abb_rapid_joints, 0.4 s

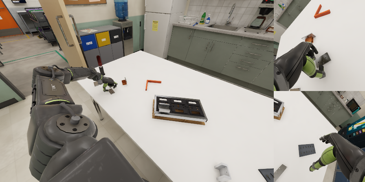R joints 83 72 -64 111 78 -76 28, 483 -326 263, 1 0 -100, 98 18 1, 96, tips 15 -12 123, 21 106 124, 4 106 125, -13 107 122, -28 104 102. L joints 53 87 -85 59 145 -40 -66, 380 664 18, 0 0 -100, -99 14 0, 29, tips 16 -17 107, 16 -77 108, 6 -44 74, -10 -40 66, -21 -39 60. Torso joints 367. Base. Head 45 42. Camera 80 60 583, 52 53 -67, 71 -71 0
T_ROB_R: MoveAbsJ [83.1,72.4,-63.8,110.7,77.8,-76.2,27.8], vmax, fine, tool0;
T_ROB_R: g_MoveTo 96.0;
T_ROB_R: Set_thumb [15.1,-12.0,123.1];
T_ROB_R: Set_index [21.1,105.7,124.2];
T_ROB_R: Set_middle [4.0,106.2,125.3];
T_ROB_R: Set_ring [-12.5,106.7,121.6];
T_ROB_R: Set_little [-28.1,104.4,102.2];
T_ROB_L: MoveAbsJ [53.4,87.2,-85.3,58.6,144.7,-39.5,-66.2], vmax, fine, tool0;
T_ROB_L: g_MoveTo 28.5;
T_ROB_L: Set_thumb [16.2,-16.8,106.7];
T_ROB_L: Set_index [16.2,-76.9,107.6];
T_ROB_L: Set_middle [6.0,-43.7,74.3];
T_ROB_L: Set_ring [-10.1,-40.3,66.0];
T_ROB_L: Set_little [-21.2,-39.0,59.7];
Set_torso [367.4];
Set_base [0.0,0.0,0.0];
Set_head [45.1,42.0];

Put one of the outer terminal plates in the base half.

T_ROB_R: Set_thumb [14.9,-11.9,123.1];
T_ROB_R: Set_middle [3.9,106.2,125.3];
T_ROB_R: Set_ring [-12.6,106.7,121.6];
T_ROB_R: Set_little [-28.2,104.3,102.2];
T_ROB_L: MoveAbsJ [50.6,86.1,-86.1,58.7,149.0,-36.7,-69.6], vmax, fine, tool0;
T_ROB_L: g_MoveTo 28.4;
T_ROB_L: Set_thumb [15.9,-16.8,106.9];
T_ROB_L: Set_index [16.4,-76.7,107.1];
T_ROB_L: Set_middle [6.0,-43.8,74.6];
T_ROB_L: Set_ring [-10.5,-40.4,65.7];
T_ROB_L: Set_little [-20.9,-39.0,59.8];
Set_base [0.1,0.0,0.0];
Set_head [45.0,42.0];
